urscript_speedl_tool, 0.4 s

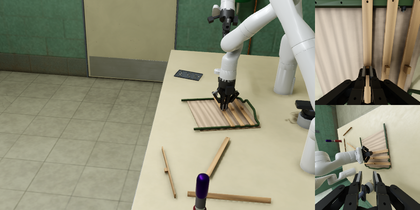R 353 584 1762, -8 70 -71, 7 71 70, 26. L 338 837 1536, 0 100 0, 99 0 15, 7. Camera 884, 1 48 88, 100 -3 0

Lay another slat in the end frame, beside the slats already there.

speedl(in_tool([0.000, 0.000, 0.000, 0.00, 0.00, 0.00]), a=5) # right
rq_move(177) # right
speedl(in_tool([0.000, 0.000, -0.002, 0.00, 0.00, 0.00]), a=5) # left
rq_move(178) # left
